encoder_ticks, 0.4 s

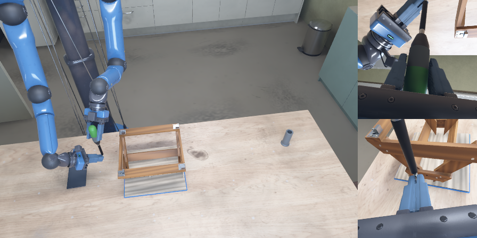R joints 10 27 44 58 -88 69, 562 -106 939, 0 86 -51, 100 1 1, 2. L joints -29 16 102 8 -78 -12, 566 -94 1100, 48 -43 -76, 67 74 1, 38. Torso joints 832. Base. Camera 1428 -93 2051, -60 29 -74, 46 89 -3
2158,2358,2549,2706,1046,2828,2,1714,2227,3204,2143,1165,1912,38,832,0,0,2048

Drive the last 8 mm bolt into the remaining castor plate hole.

2158,2358,2551,2706,1045,2828,0,1713,2225,3202,2142,1169,1913,29,832,0,0,2048
